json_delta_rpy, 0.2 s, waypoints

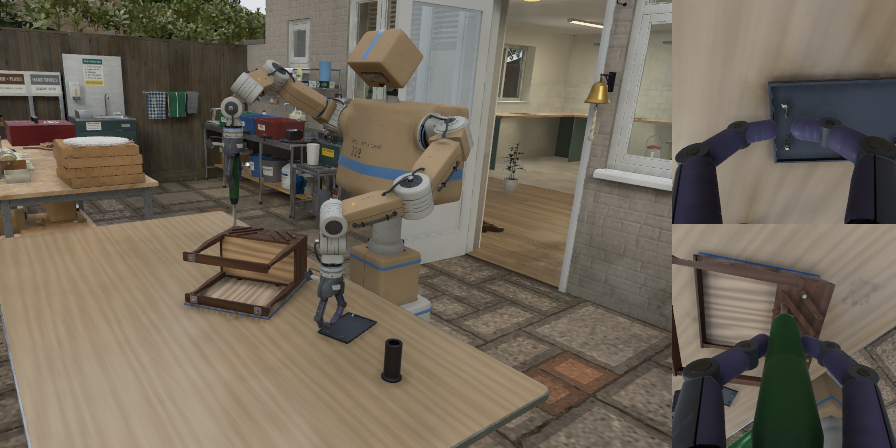R 473 -203 321, 0 0 -100, -70 -71 0, 23, tips 0 -19 145, 0 20 146. L 421 270 25, -1 0 -100, -94 -35 0, 10, tips 0 14 130, 0 -13 131. Base. Camera 1123 1257 654, -56 -78 -28, -82 57 4

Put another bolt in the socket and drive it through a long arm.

{"right": {"position": {"x": 0.2, "y": -2.1, "z": -1.1}, "rotation": {"roll": -0.2, "pitch": -0.2, "yaw": 0.0}, "grip": 0.06, "thumb": {"thumb_x": 0.0, "thumb_y": 27.4, "thumb_z": -13.9}, "index": {"index_x": 0.0, "index_y": -40.8, "index_z": -24.0}}, "left": {"position": {"x": -0.1, "y": -0.6, "z": -1.3}, "rotation": {"roll": 0.0, "pitch": -0.1, "yaw": -0.1}, "index": {"index_x": 0.0, "index_y": -0.3, "index_z": 0.1}}, "base": {"forward": 0.0, "left": -0.2, "turn_left": 0.0}}
